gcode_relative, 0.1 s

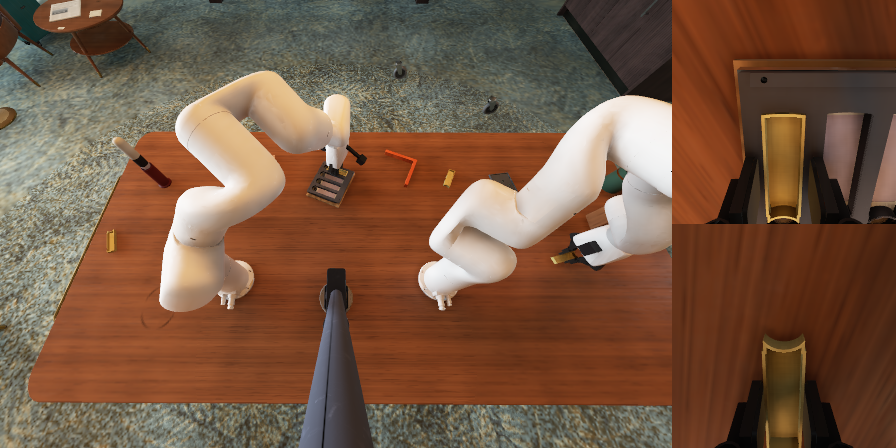R 139 -771 32, 0 0 -100, -97 -24 0, 22. L 480 -1 51, 0 0 -100, -92 39 0, 31. Camera -100 0 786, 42 0 -91, 0 -100 0

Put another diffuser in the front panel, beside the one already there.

T1 G91 G1 X0.0 Y0.0 Z5.0 A0.0 B0.0 C0.0 S13.6
T2 G91 G1 X0.0 Y0.7 Z5.6
